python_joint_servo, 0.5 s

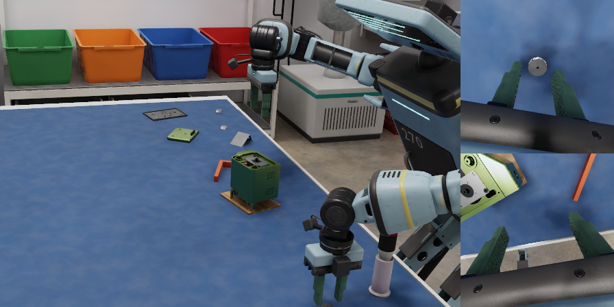R joints 132 58 -85 109 -79 102 -128, 473 -300 241, 0 0 -100, 1 -100 0, 76. L joints 128 52 -118 92 -85 68 129, 543 338 33, 0 -1 -100, -100 0 0, 38. Torso joints 361. Base. Camera 1138 1349 807, -31 -88 -37, -95 31 5
right.servo_j([2.310, 1.016, -1.478, 1.904, -1.370, 1.787, -2.237])
right.gripper.move(0.076)
left.servo_j([2.240, 0.901, -2.052, 1.613, -1.488, 1.193, 2.249])
left.gripper.move(0.038)
torso.move(0.361)
base.move(0.000, 0.000, 0.000)

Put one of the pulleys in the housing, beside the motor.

left.servo_j([2.204, 0.894, -2.056, 1.599, -1.508, 1.159, 2.249])
